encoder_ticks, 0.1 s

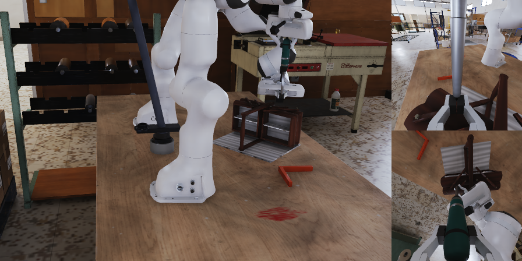R joints 18 0 20 103 0 77 7, 507 -18 437, 0 0 -100, -51 86 0, 30. L joints 1 26 21 120 79 76 37, 512 -7 222, -34 -93 -14, -94 34 1, 1. Camera -231 -1581 674, 22 91 -34, 98 -22 3
2248,2047,2275,3220,2050,2924,2122,30,2056,2346,2282,3412,2952,2917,2468,1

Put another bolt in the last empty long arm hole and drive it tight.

2248,2047,2275,3222,2050,2922,2105,0,2056,2346,2282,3412,2952,2917,2468,41
